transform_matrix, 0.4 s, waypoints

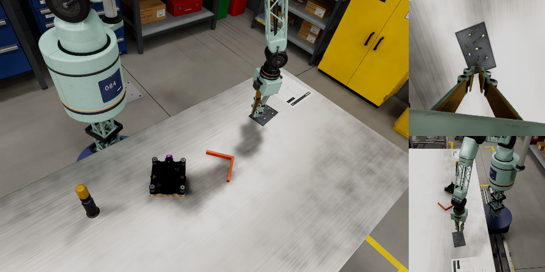R 692 415 48, 0 0 -100, 77 -64 0, 15. Base. Camera 877 -629 1011, -26 59 -76, 86 50 9
matrix: 0.636 0.772 -0.005 0.692 0.772 -0.636 -0.004 0.415 -0.006 -0.002 -1.000 0.048; gripper: 0.015
base: 0.000 0.000 0.000

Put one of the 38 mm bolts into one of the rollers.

matrix: 0.636 0.772 -0.003 0.691 0.772 -0.636 -0.003 0.414 -0.005 0.000 -1.000 0.029
